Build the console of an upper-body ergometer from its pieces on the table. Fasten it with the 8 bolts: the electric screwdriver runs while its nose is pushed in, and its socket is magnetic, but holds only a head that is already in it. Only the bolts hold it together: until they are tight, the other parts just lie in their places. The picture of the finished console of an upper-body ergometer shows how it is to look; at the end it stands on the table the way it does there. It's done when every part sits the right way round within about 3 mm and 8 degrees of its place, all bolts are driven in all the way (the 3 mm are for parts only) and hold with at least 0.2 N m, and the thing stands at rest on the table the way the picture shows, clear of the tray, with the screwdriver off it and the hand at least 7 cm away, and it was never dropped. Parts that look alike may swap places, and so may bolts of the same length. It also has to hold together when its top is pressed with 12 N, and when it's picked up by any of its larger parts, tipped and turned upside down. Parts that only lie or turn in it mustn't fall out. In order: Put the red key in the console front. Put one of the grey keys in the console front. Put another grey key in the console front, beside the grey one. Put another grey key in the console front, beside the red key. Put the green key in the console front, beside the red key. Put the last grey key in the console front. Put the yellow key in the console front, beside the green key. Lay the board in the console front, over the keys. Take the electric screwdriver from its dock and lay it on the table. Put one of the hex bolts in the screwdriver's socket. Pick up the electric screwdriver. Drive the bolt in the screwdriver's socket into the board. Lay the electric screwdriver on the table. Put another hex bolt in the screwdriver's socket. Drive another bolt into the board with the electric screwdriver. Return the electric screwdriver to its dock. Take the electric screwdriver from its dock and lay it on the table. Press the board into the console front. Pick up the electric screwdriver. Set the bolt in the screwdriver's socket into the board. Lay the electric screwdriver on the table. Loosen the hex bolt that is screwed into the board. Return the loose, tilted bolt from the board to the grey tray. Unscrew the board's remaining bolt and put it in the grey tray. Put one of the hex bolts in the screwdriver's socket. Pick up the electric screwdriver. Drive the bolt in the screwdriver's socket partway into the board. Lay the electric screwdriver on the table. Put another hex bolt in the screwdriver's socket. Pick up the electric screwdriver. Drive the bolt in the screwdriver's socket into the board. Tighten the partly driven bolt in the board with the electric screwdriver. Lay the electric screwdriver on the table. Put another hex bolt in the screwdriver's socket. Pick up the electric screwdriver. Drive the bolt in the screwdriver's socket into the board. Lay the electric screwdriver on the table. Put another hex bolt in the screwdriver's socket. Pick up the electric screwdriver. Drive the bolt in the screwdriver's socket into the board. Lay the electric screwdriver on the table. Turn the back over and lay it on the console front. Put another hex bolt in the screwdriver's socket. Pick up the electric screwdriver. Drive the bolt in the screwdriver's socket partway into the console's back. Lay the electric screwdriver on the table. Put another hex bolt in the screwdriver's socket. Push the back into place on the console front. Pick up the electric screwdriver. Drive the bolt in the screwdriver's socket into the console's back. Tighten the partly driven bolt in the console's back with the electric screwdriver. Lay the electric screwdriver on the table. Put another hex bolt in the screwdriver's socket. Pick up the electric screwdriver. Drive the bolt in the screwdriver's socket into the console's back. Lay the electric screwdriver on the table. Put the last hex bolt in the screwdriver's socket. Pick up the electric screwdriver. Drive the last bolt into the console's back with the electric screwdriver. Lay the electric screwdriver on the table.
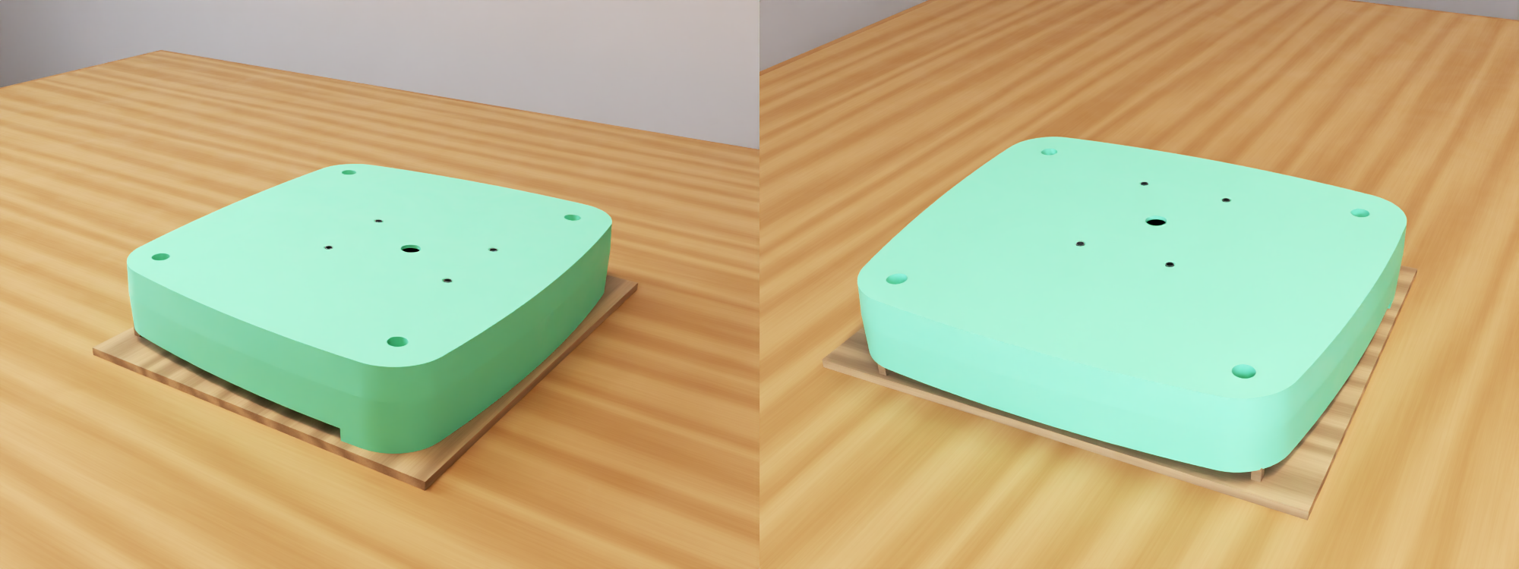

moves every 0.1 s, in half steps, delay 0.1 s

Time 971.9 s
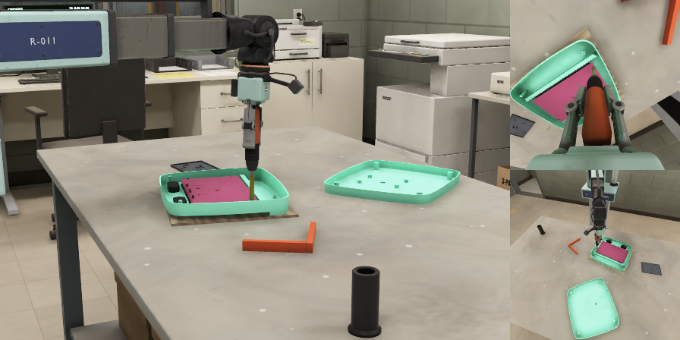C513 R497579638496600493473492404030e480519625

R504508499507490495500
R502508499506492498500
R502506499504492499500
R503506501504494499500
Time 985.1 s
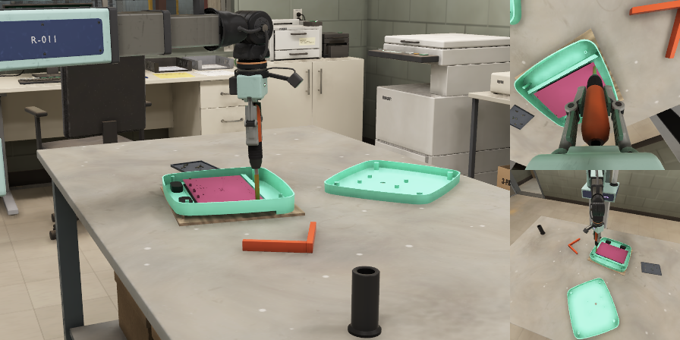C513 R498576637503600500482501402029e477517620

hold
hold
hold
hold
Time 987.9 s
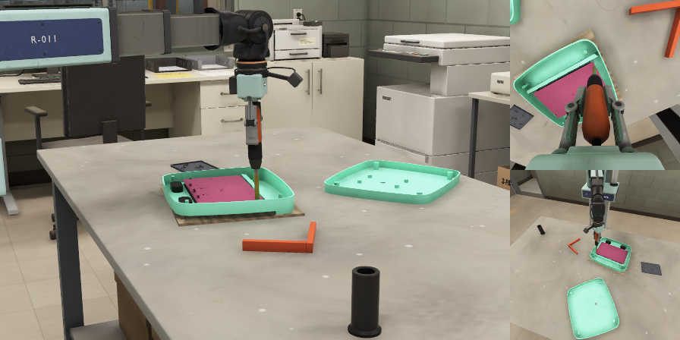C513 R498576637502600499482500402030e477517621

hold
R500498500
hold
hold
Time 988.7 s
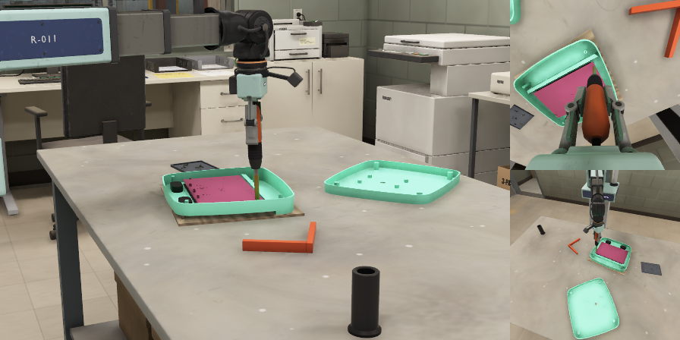C513 R498576637502600500482500402029e477517621

hold
hold
hold
hold
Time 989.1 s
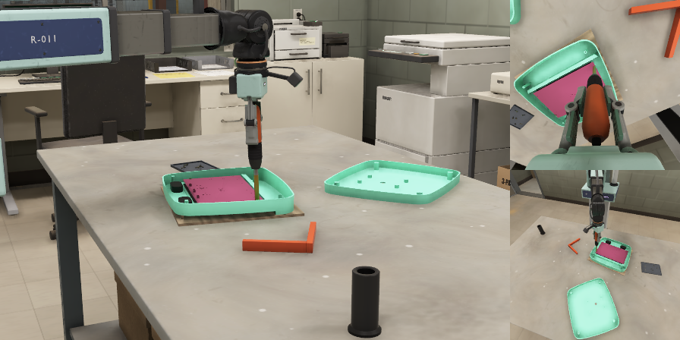C513 R498576637502600500482500402030e477517621

hold
hold
hold
hold
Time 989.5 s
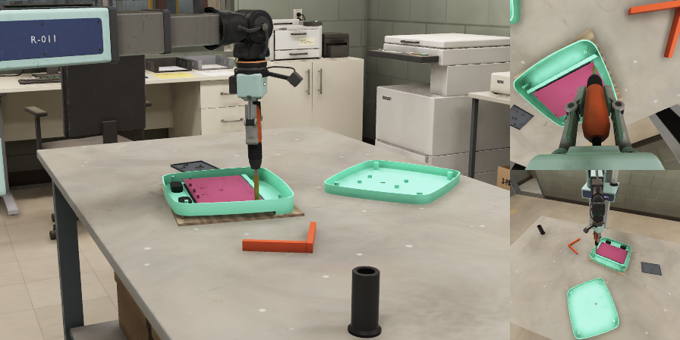C513 R498576637502600499482500402030e477517621

hold
hold
hold
hold
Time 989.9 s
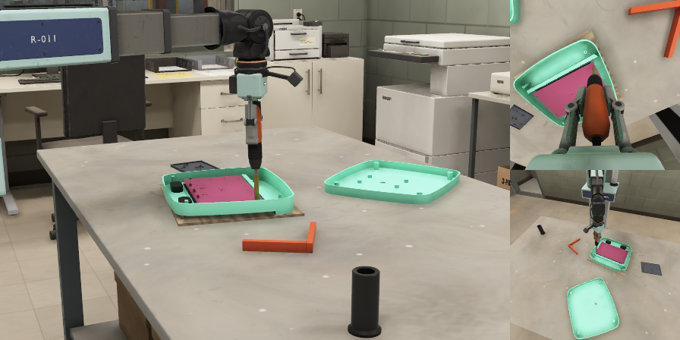C513 R498576637502600499482500402029e477517621

R500502500
hold
R500500500
hold
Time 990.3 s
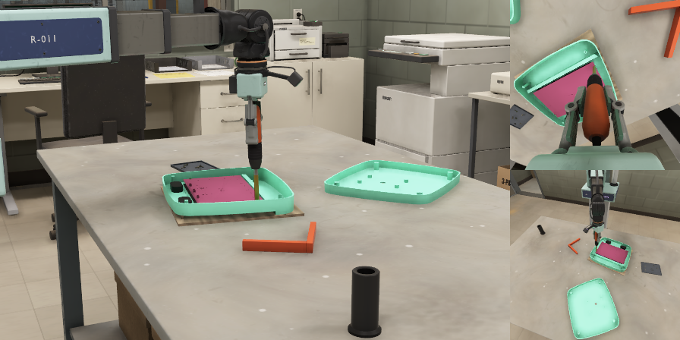C513 R498576637502600500482500402030e477517620

hold
hold
hold
hold
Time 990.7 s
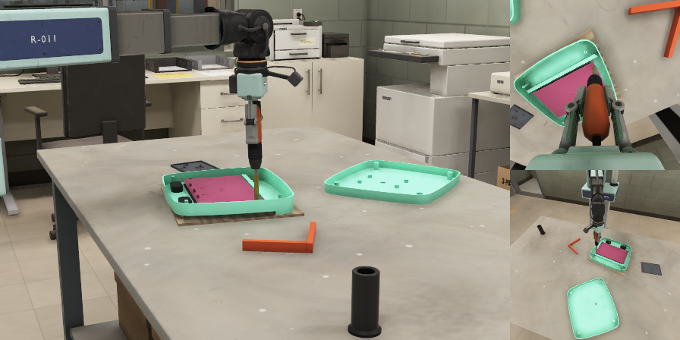C513 R498576637502600499482500402029e477517621

hold
hold
R500504500
R501502502
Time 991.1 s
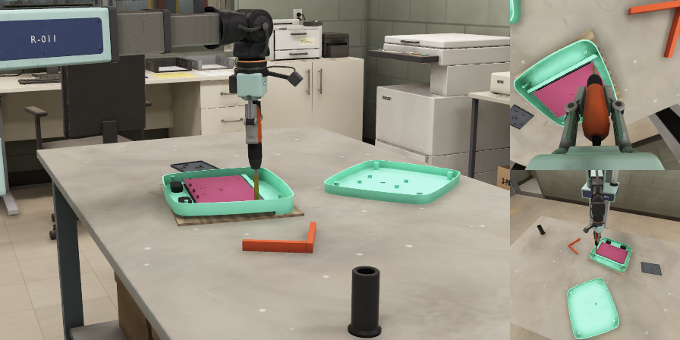C513 R498576637502600499482500402030e477516621

hold
hold
hold
hold
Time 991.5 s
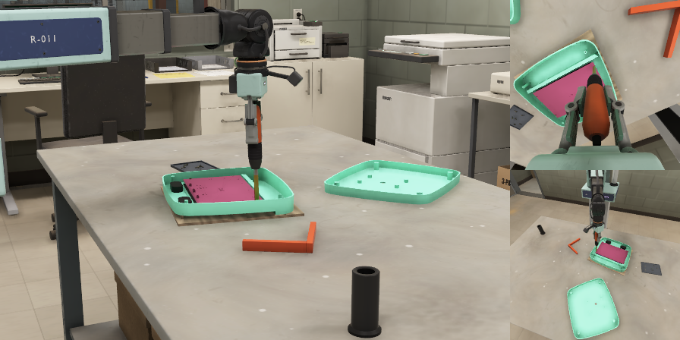C513 R498576637502600499482499402029e477516621

hold
hold
hold
hold
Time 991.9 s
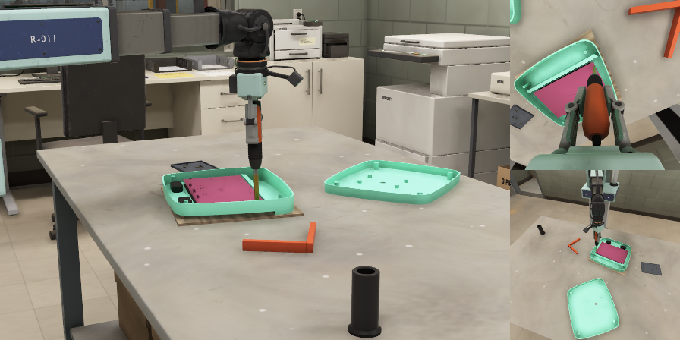C513 R498576637502600500482500402029e477516620

hold
hold
hold
hold
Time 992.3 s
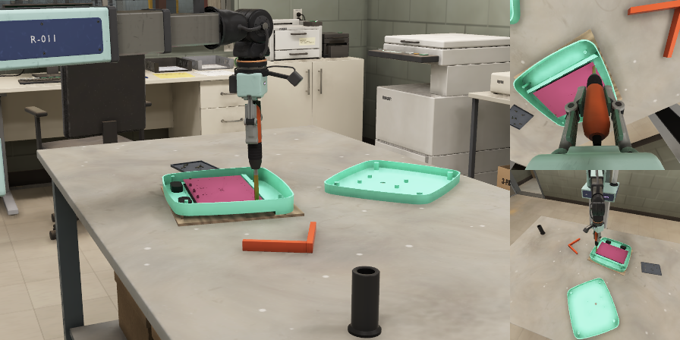C513 R498576637502600499482500402030e477516621

hold
hold
hold
hold
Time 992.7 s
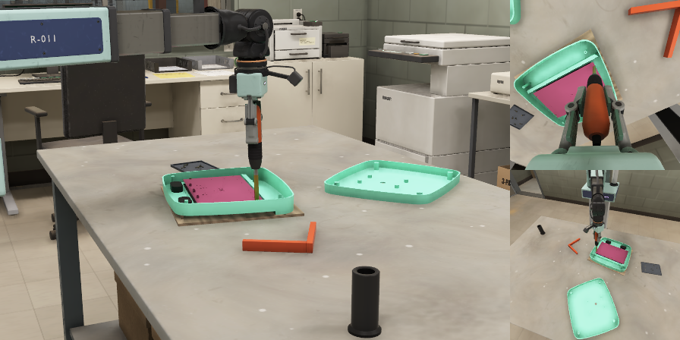C513 R498576637502600499482500402029e477516621

hold
hold
hold
hold
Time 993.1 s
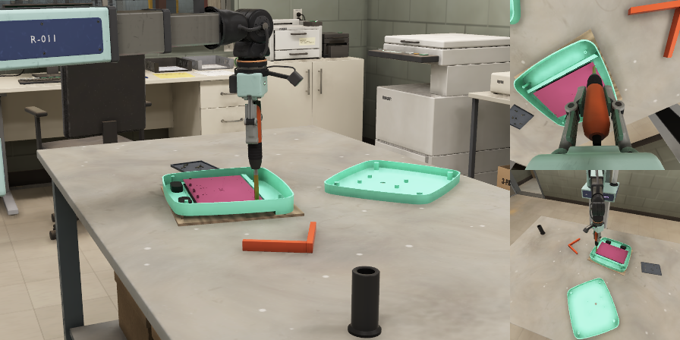C513 R498576637502600499482500402029e477516621

hold
hold
hold
hold
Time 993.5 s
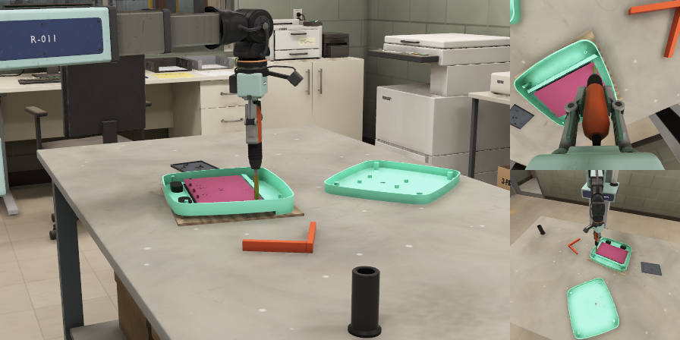C513 R498576637502600500482500402029e477516620

hold
hold
hold
hold
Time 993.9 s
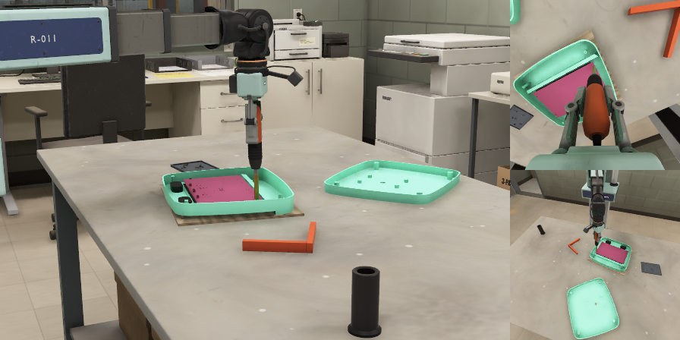C513 R498576637502600499482500402029e477516621

hold
hold
hold
hold
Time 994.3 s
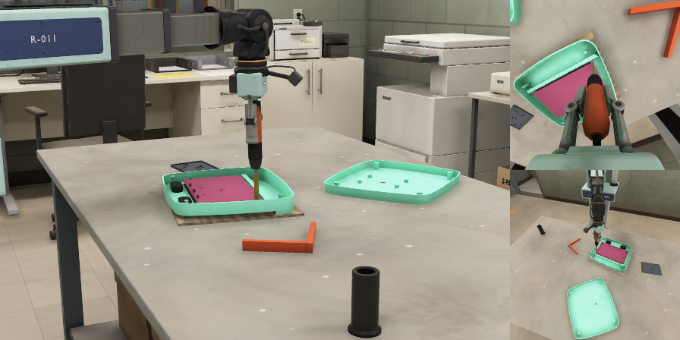C513 R498576637502600499482500402030e477516621

R504506505
R505510507
R505512507
hold
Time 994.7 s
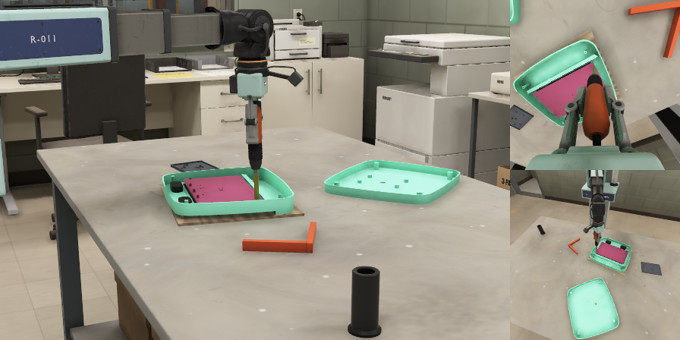C513 R498576637502600499482499402029e478517621

R504510505
R503510503
R505508502
hold
